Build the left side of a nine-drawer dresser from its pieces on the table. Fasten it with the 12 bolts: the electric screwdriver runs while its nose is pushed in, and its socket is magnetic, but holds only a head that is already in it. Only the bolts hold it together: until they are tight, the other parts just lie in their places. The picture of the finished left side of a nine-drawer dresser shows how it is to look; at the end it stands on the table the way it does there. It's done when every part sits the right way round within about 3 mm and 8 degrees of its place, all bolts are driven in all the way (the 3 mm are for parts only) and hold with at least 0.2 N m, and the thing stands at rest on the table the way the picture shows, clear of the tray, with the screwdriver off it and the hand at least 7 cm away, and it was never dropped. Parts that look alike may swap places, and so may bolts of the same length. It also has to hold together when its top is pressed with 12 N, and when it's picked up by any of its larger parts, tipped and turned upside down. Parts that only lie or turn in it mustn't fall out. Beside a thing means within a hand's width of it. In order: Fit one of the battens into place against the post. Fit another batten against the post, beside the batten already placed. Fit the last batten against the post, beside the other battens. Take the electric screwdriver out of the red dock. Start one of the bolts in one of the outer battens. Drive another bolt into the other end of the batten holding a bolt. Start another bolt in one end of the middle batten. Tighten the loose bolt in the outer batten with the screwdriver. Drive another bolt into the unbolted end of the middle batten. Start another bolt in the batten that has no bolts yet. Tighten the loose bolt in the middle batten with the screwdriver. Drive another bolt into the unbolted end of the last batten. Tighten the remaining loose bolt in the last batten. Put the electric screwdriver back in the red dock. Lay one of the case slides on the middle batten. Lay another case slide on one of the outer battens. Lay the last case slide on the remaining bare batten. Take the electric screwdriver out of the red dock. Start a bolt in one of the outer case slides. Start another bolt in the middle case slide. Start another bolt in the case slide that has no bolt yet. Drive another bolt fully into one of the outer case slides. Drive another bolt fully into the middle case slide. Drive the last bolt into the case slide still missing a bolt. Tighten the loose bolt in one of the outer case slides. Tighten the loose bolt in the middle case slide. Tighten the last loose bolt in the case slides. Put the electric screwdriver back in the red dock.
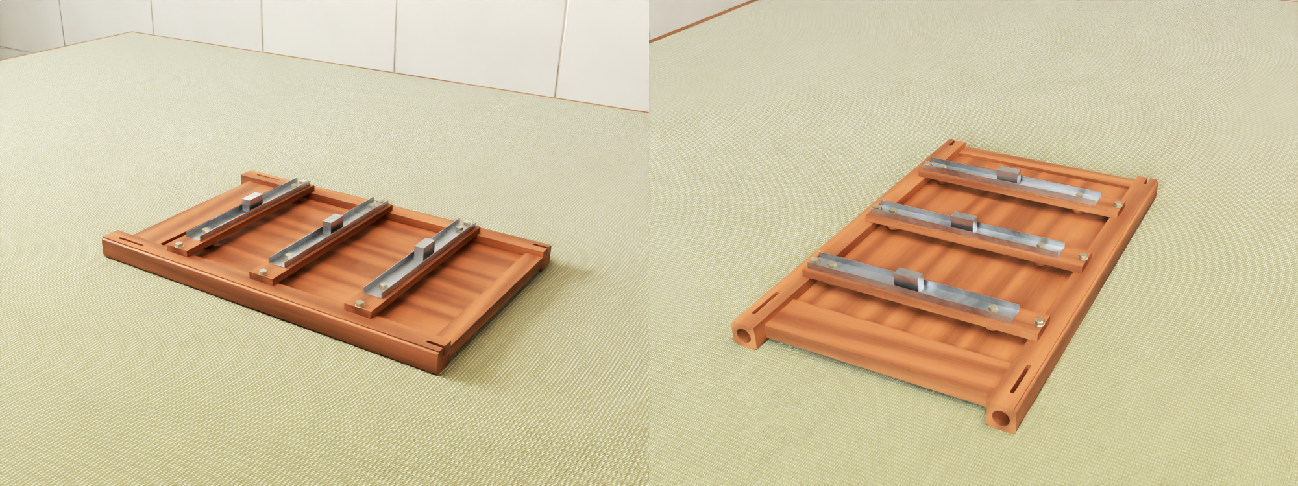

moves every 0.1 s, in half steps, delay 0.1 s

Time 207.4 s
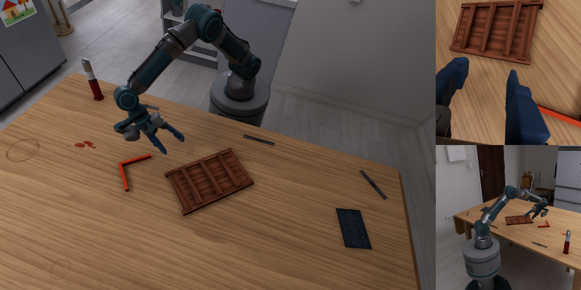C552 R464702397550583476417538459070e496607469

R442488587471518481500
R442486590470520484500
R443484587470522488500
R443484584470524489500
R439484582469526492500
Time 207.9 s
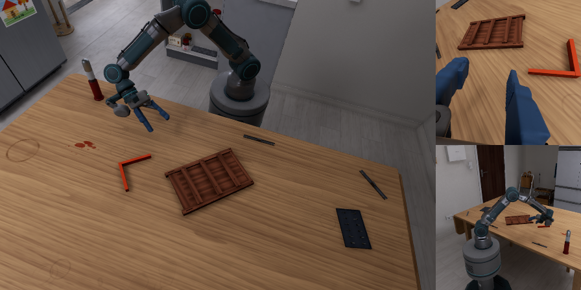C552 R447699420554564445416540464070e485605488

R437484583468528496500
R436482583467530500500
R435484583469532504500
R436486585471534505500
R439488584472534507500
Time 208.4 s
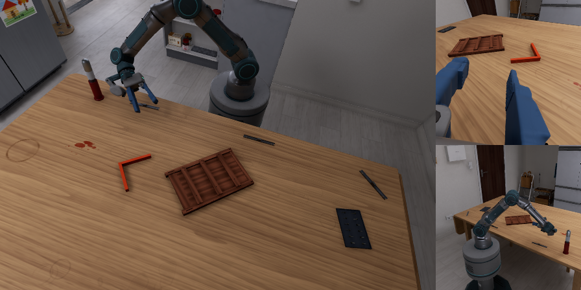C552 R429695443535542416408532478070e478606507

R436488585474536509500
R430490586475540512500
R429488587478542513500
R430488588480544514500
R431488589482546517500
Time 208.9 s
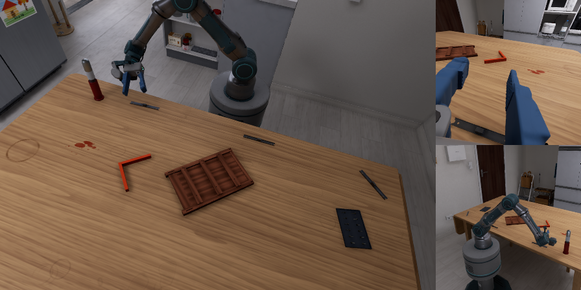C552 R410692466498522402402520507070e475608523

R432488591485546518500
R434488591487548516500
R434488588491550518500
R432490590494552517500
R428490591497552517500
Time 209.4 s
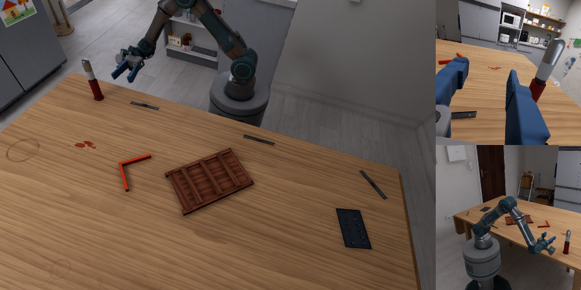C552 R391690491453507412412508547070e476609535

R430490573498546514500
R434490546499536511500
R443492513500524506500
R453494488500514503500
R469494477
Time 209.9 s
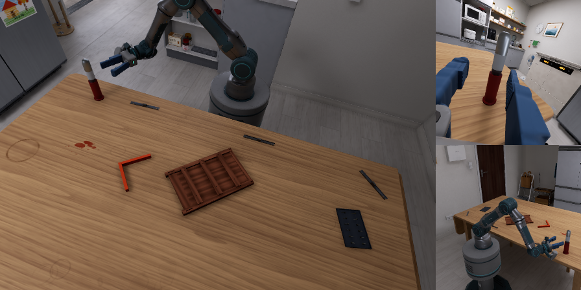C552 R373689504427500432432501573070e475611537

R482494478
R492494488
hold
hold
hold
hold
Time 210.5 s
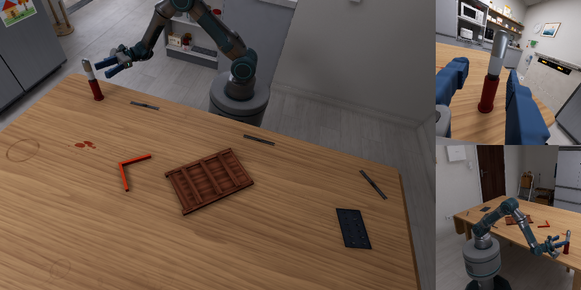C552 R369688501426500433433500574070e473612534

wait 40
R501496499
R498496493
R491496486
R481498473
R474496463
R474496460
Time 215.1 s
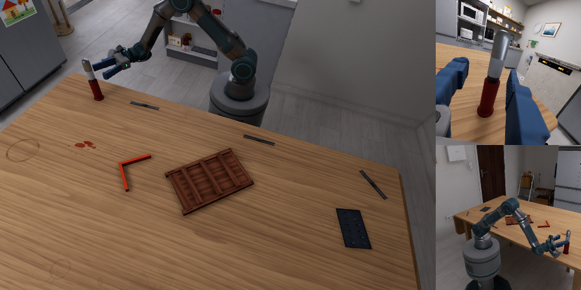C552 R367688497426500433433501574070e472613532

R475498465
R481498470
R487496475
R493496481
R498496487
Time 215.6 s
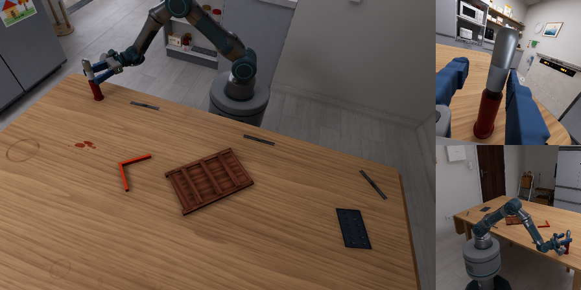C552 R360688488426500433433500574070e469615526

hold
hold
R501498499500500500460
R501498499500500500460
R503498500500500500460
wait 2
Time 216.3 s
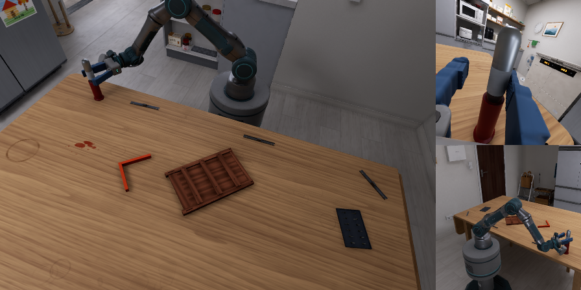C552 R359688486426500433433500574070e469615525

hold
hold
R503498500500500500460
R503498500500500500470
hold
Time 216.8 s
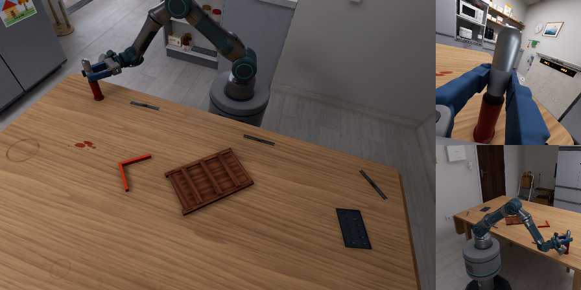C552 R359688486426500433433500574030e469615525

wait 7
R503496500
R503492500
R504484498
R504466498
R504450501
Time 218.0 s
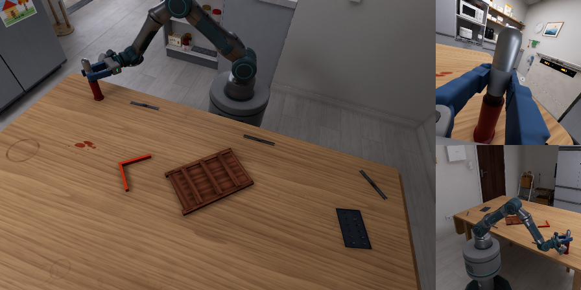C552 R360687486426500433433500574029e469615525

R504432504
R503420503
R503412503
R503412503
R504420501
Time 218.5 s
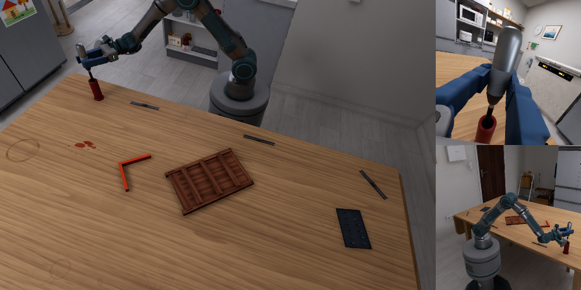C552 R360668486426500433433500574029e478605524

R504432501
R501450501
R501466501
R501484501
hold
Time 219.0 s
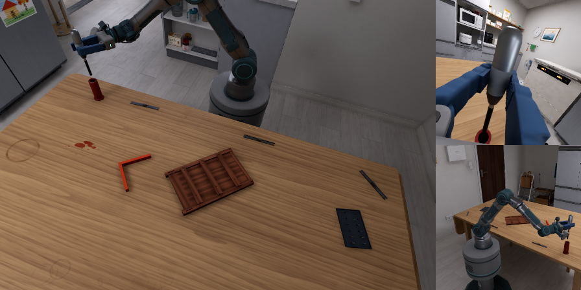C552 R360655486426500433433500574029e485599524

hold
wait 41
R503492500
R503484500
R504476501
R503470503
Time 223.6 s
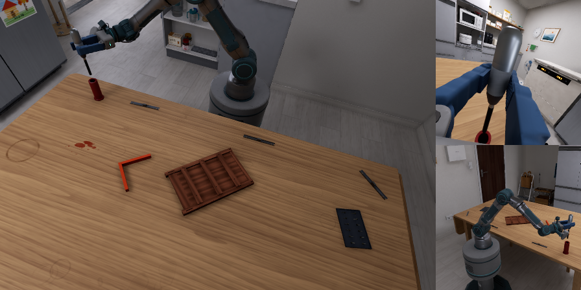C552 R360654486426500433433500574029e486598524

R503470503
R503474503
R503478503
hold
hold
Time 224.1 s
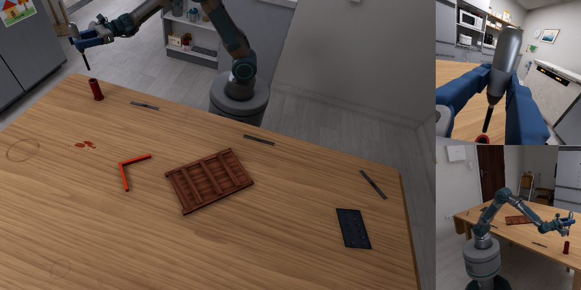C552 R360648486426500433433500574029e489596524

hold
hold
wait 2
B500501500
B500507500
B500515500
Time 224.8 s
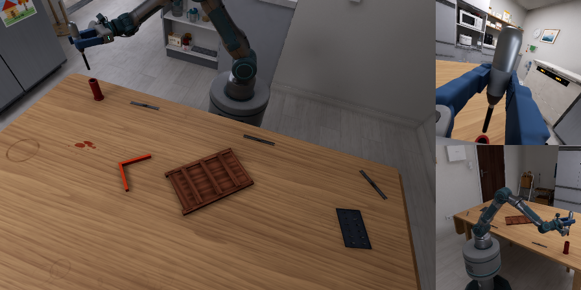C552 R360648486426500433433500574029e489596524

B500524500
R506492500500502500500 B500533500
B500542500
B500549500
B500555499
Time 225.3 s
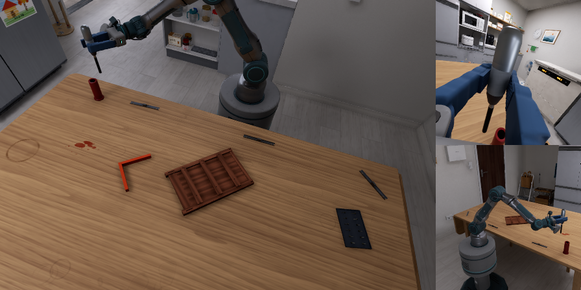C552 R377647481425500433433500575029e503596519

B500560499
B500564500
B500567500
B500570500
B500570499
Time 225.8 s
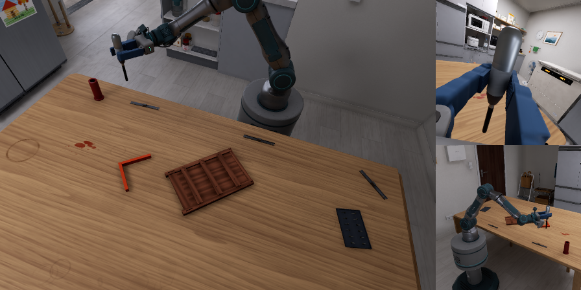C552 R409647470425500433433500575029e534596509

B501569499
R500498503 B501568500
B500565500
B500560500
B500555500
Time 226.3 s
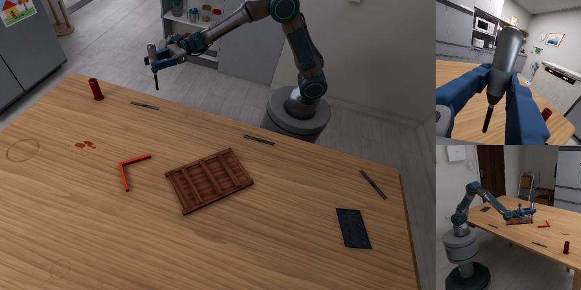C552 R443647459425500434434500575029e569596497

B500549500
B500541499
B500533499
B500525500
B500516500
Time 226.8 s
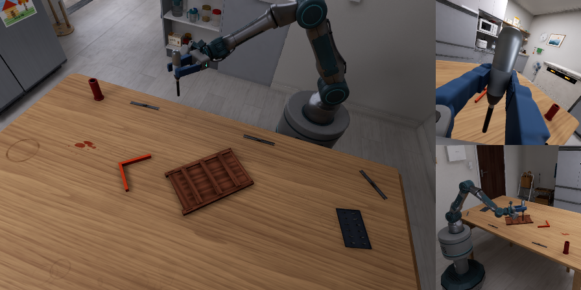C552 R465647452425500434434500575029e593596489

B500507500
hold
hold
hold
hold
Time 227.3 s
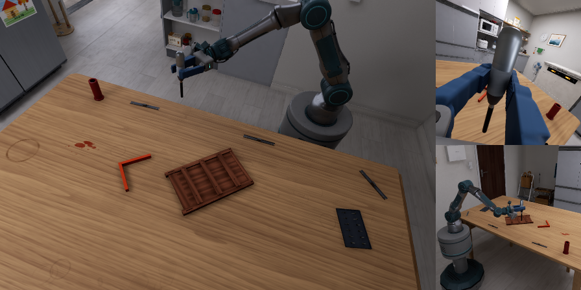C552 R467648451425500434434500575029e597596488

hold
hold
hold
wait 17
R511496494500496500500
R520500483501492498500
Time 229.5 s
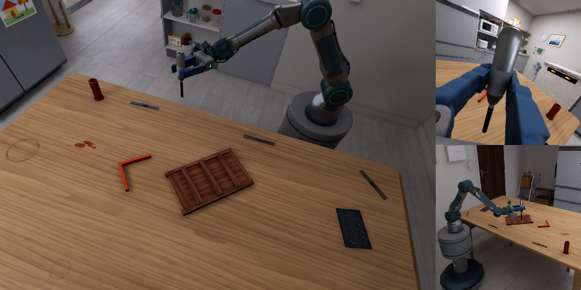C552 R468647451425500434434500575029e597596488

R538502464505484497500
R555506447508474497500
R571508433510468496500
R584510423510464497500
R590510420512462496500
